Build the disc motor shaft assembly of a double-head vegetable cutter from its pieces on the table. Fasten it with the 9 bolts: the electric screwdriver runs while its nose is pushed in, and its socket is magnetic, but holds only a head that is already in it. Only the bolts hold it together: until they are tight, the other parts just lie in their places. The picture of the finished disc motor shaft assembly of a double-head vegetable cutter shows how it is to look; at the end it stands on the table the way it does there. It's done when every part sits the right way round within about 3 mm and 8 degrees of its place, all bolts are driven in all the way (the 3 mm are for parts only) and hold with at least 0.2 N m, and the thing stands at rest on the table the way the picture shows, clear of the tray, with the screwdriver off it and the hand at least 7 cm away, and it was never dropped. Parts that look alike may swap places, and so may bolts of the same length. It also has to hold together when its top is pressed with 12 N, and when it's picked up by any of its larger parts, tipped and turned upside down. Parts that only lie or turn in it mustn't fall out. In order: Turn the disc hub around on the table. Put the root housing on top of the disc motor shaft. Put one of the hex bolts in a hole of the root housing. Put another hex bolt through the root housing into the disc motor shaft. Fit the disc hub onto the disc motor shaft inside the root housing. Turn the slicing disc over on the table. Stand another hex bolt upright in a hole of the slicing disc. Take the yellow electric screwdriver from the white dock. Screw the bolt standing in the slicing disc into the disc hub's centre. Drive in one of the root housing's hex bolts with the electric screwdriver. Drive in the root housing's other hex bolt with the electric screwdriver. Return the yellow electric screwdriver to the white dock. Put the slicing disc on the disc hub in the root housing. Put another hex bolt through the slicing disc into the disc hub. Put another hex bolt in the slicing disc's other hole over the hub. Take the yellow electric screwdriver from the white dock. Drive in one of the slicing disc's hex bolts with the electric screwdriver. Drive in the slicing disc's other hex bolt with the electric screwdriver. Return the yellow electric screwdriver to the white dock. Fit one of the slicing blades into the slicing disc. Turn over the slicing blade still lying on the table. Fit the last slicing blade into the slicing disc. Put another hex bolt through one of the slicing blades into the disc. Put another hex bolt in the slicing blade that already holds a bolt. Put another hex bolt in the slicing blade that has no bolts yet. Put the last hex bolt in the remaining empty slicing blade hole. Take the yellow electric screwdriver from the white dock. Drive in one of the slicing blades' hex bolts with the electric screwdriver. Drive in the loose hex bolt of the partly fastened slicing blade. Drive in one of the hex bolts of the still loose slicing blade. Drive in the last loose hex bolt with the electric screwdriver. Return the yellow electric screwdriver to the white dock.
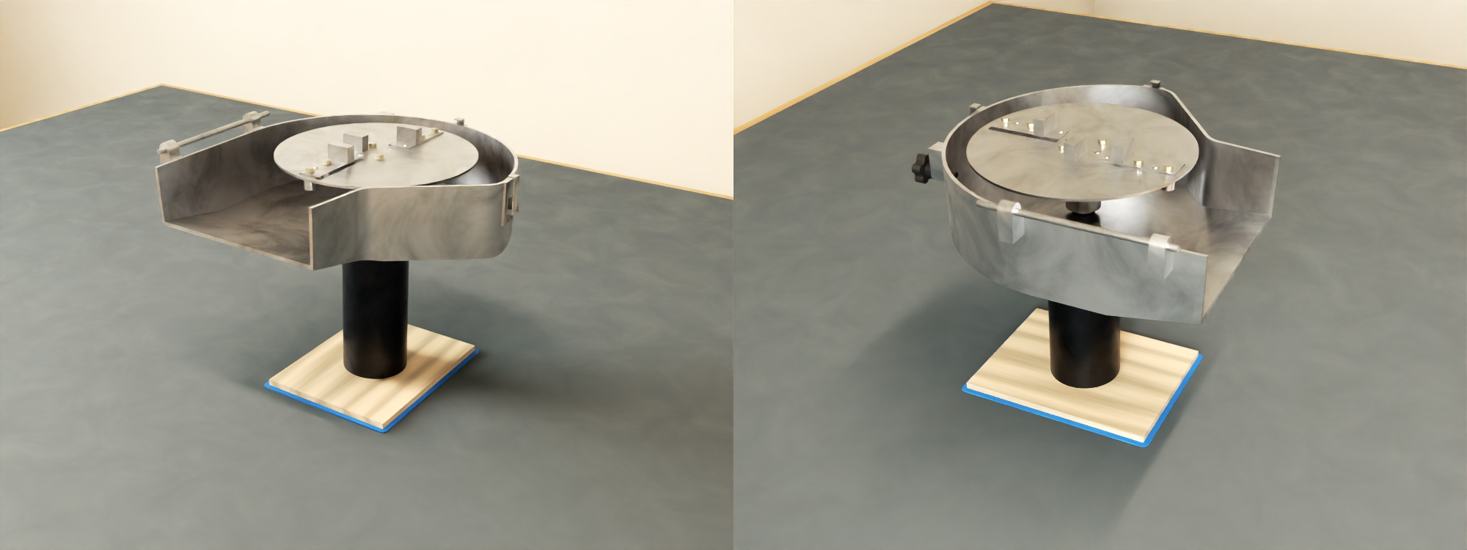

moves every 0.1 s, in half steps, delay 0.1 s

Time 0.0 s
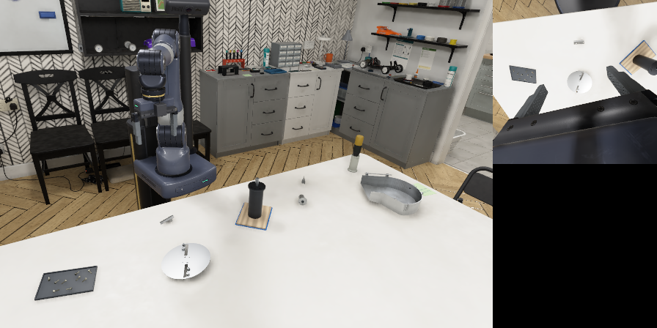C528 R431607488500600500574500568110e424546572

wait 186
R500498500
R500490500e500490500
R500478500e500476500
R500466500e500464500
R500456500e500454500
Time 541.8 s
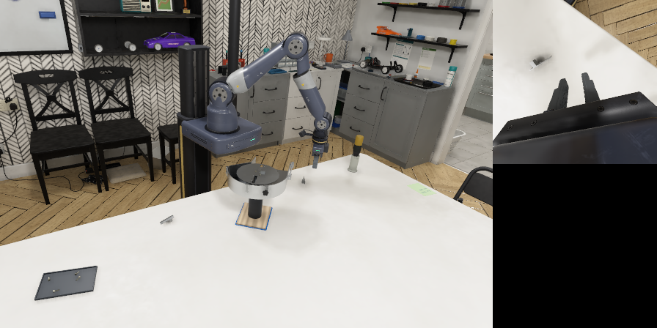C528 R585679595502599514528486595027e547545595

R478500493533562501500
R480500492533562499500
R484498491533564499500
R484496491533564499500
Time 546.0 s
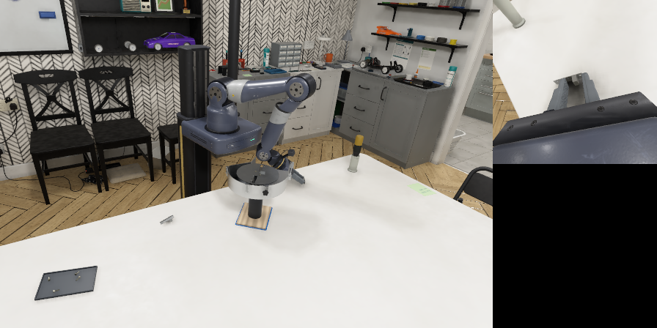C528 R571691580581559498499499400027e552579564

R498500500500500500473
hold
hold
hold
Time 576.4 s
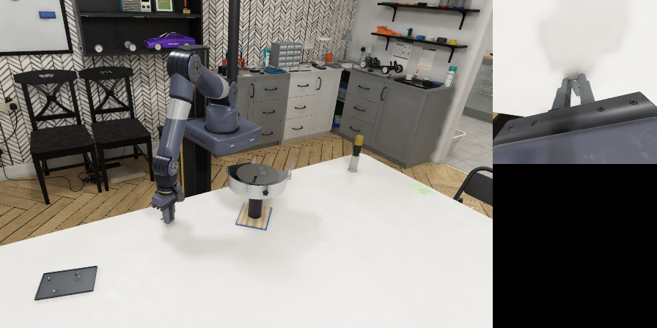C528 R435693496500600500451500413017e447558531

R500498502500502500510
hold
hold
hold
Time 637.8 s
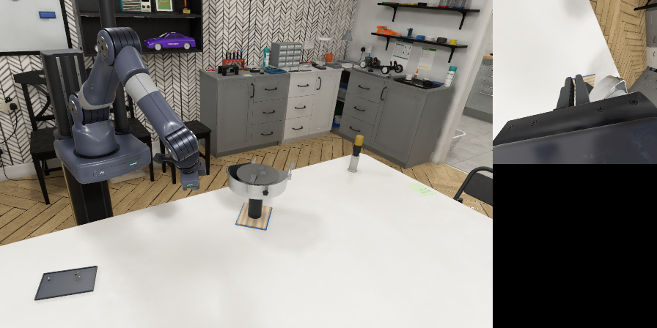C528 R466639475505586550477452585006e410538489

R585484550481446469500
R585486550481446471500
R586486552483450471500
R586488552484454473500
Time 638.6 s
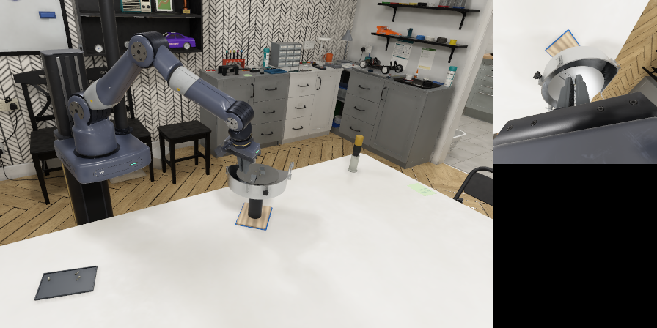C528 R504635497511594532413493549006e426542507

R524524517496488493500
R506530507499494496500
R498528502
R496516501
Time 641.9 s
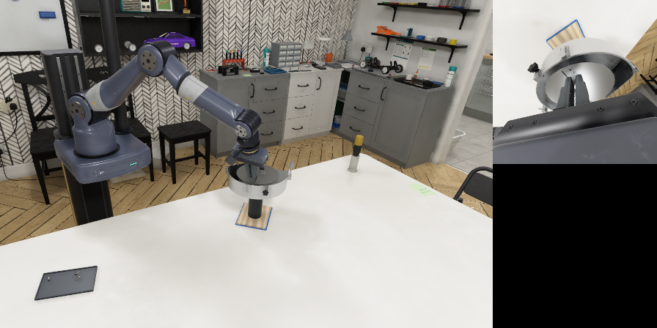C528 R509643500512594532409497542006e431549508

hold
R494500499
hold
R498498498
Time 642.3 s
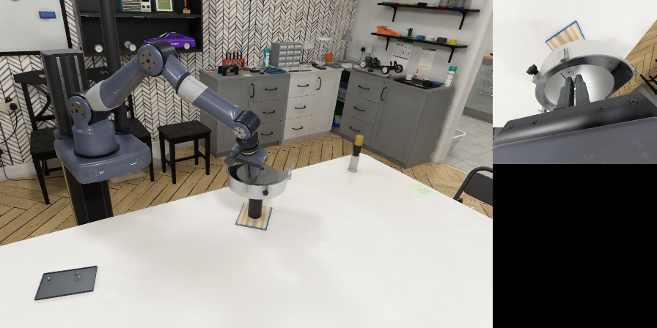C528 R508644500512594532409497542006e431548508

R498498500
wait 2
R496498501
hold
R496498501
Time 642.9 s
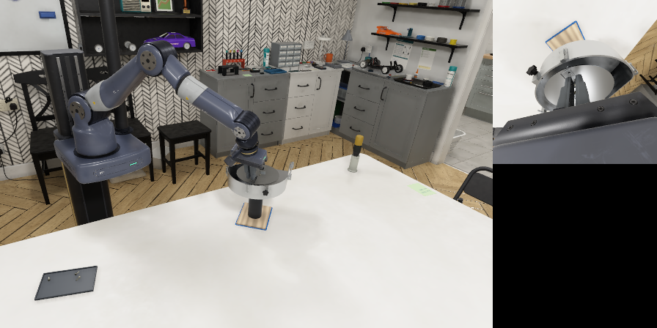C528 R508644500512594532409497542006e431548508

R496500501
R496502501
R496504501
hold
R496502501
hold
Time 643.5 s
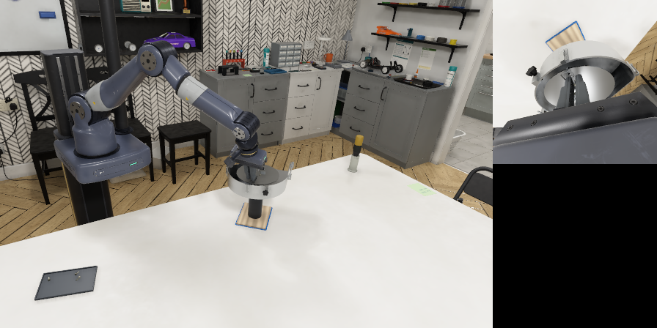C528 R508645500512594532409498542006e431549508

hold
hold
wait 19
R496496499
R498496498500500502515
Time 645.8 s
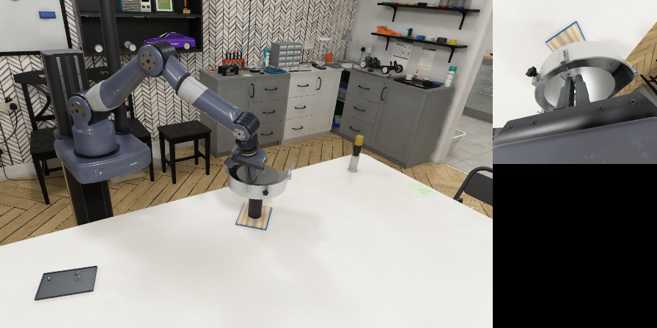C528 R508645500512594532409498542006e431549508

hold
R498498500500500500500
R498498500500500498490
hold
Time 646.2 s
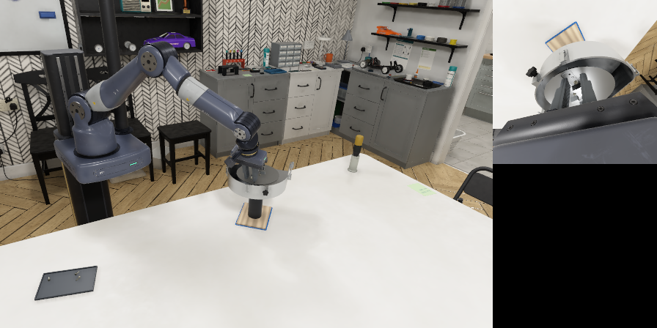C528 R508645500512594532410497542021e431549508

R496496499500500500500
hold
hold
R498498500
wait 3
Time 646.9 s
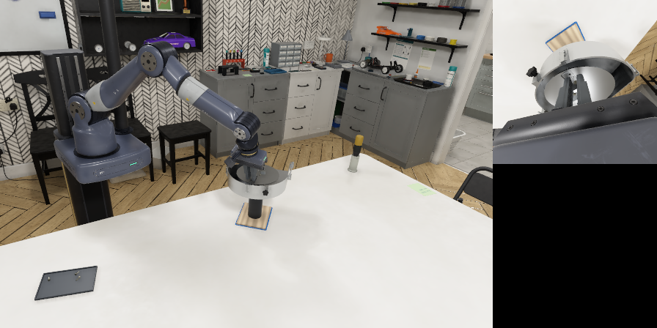C528 R508645500512594532409497542010e431549508

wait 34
R496482501
R494464501500500500505
R485458495500502502500
R473466488499506504500
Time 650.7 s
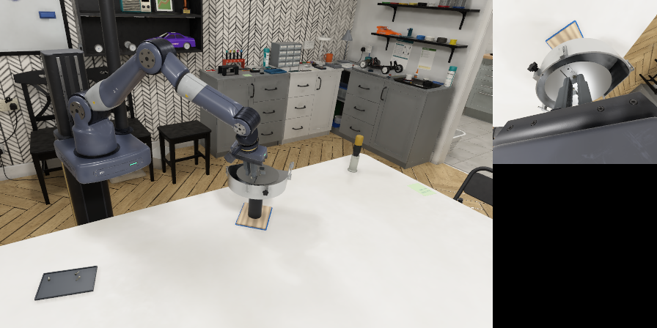C528 R508640500512594532410497543015e430547508

R451478472500510508500
R427486459499514513500
R413496452500518516500
R407502449498522519500
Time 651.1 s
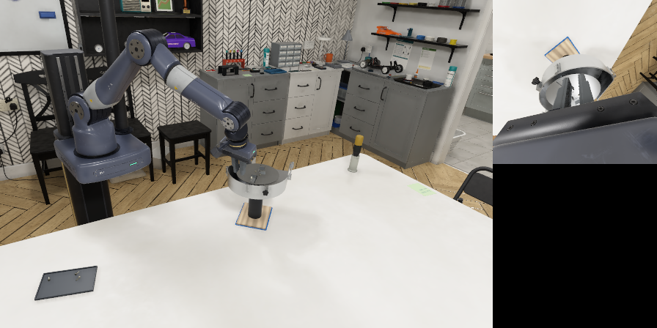C528 R495636493507595530414491551015e424541507

R404508448499524523500
R402510448497526525500
R404512448498530527500
R404514448498532529500
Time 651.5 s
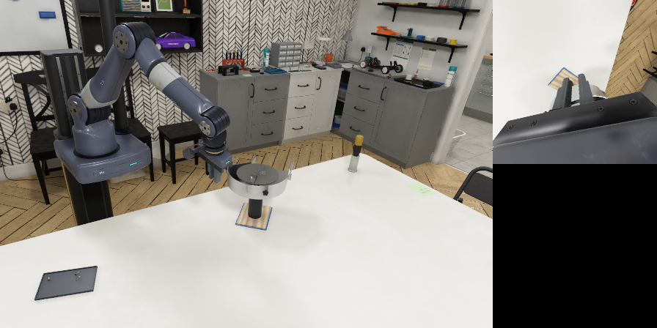C528 R475638481497596529428478566015e417536502

R404514448498532529500
R403516450496532530500
R403518450497534531500
R401518451497536533500
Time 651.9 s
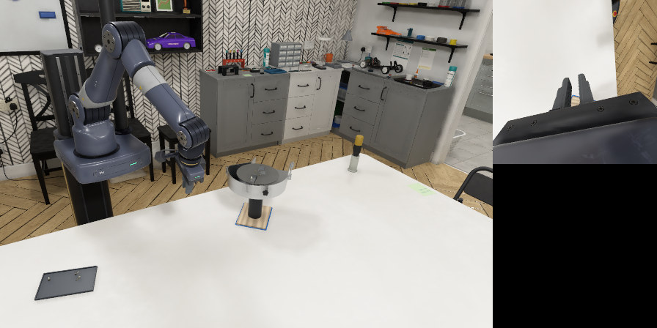C528 R454642470484594530453466582015e412535495

R400520449497536533500
R402520448497538533500
R405520450497538533500
R403524450498538535500
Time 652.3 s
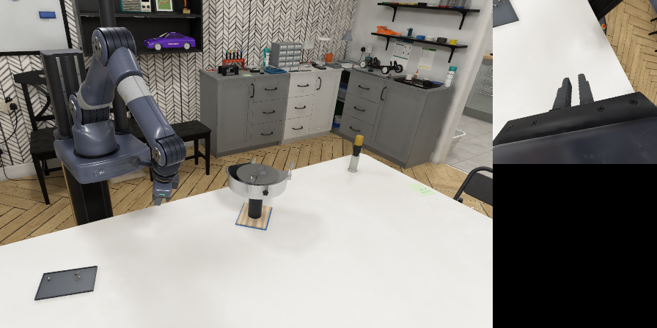C528 R433646459470589535488460591015e408538486

R405526454497536533500
R409526453497536533500
R407524453497536533500
R409524453497536533500
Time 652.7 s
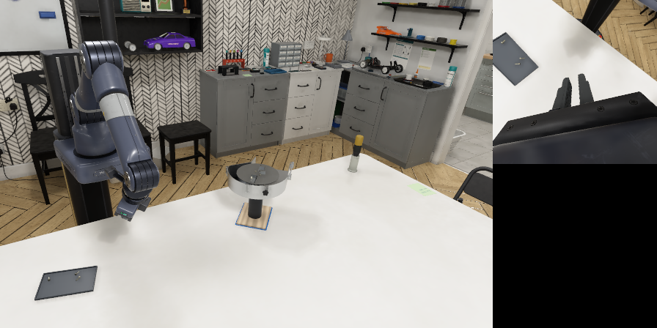C528 R413652448460580544524463590015e403546475

R412528454499534531500
R410534455498534529500
R412534454496532530500
R414532456496530530500
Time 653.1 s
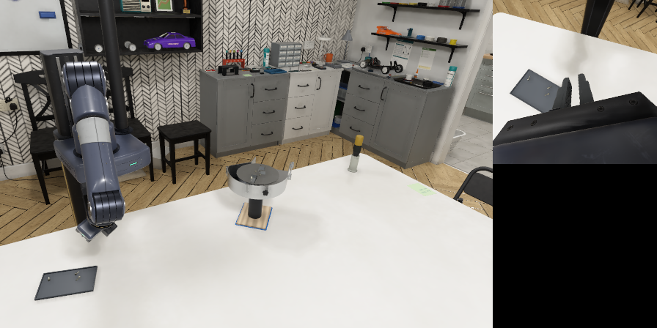C528 R393659438456571555555473579015e395557462

R417536457498530527500
R417542457497528525500
R423550460499524521500
R428560463499522521500
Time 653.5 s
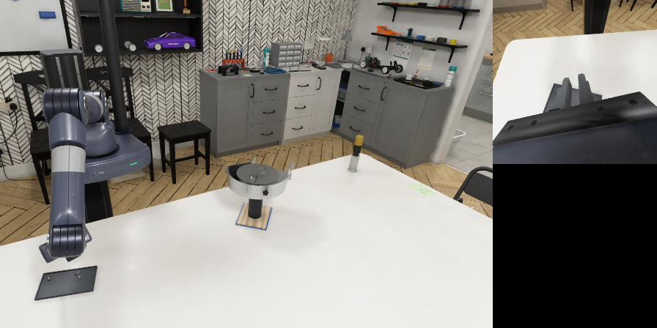C528 R375667428455563564575487565015e385572452

R440570470498520519500
R456576479497516515500
R473568490498510509500
R489552498499504504500
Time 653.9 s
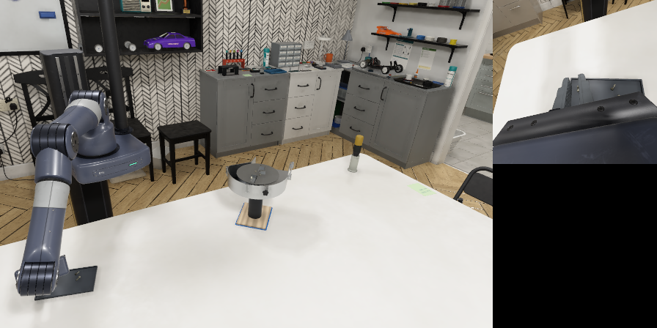C528 R363683422458557570585498553015e377594446

R498530502
hold
R500500502
hold
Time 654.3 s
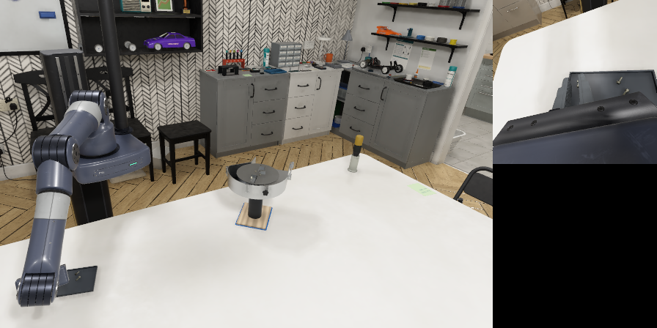C528 R363688422458557570585499552015e376602445

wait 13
R498498502500500500497
R500500502500500500507
R501502504498500502500
R501504506
